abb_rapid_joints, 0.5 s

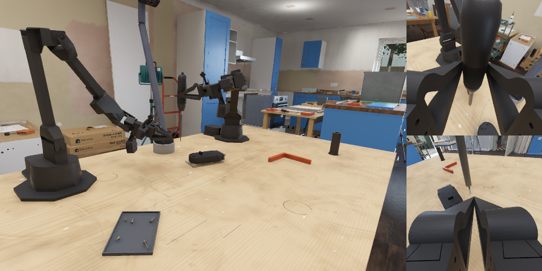R joints 94 -6 148 -106 52 -35, 193 -134 125, 72 60 -35, 62 -78 -7, 0. L joints 55 42 43 73 86 100, 225 -103 282, -72 -63 -29, -67 74 5, 32. Camera 836 -689 337, -64 74 -23, 75 66 4
T_ROB_R: MoveAbsJ [93.8,-5.7,147.7,-106.2,52.3,-34.8], vmax, fine, tool0;
T_ROB_R: g_MoveTo 0.0;
T_ROB_L: MoveAbsJ [54.9,41.7,42.9,72.7,85.7,99.9], vmax, fine, tool0;
T_ROB_L: g_MoveTo 32.4;

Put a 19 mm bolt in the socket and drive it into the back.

T_ROB_R: MoveAbsJ [89.0,-7.5,142.7,-89.4,57.3,-28.2], vmax, fine, tool0;
T_ROB_L: MoveAbsJ [57.3,22.5,74.0,68.0,67.6,94.7], vmax, fine, tool0;
T_ROB_L: g_MoveTo 21.9;
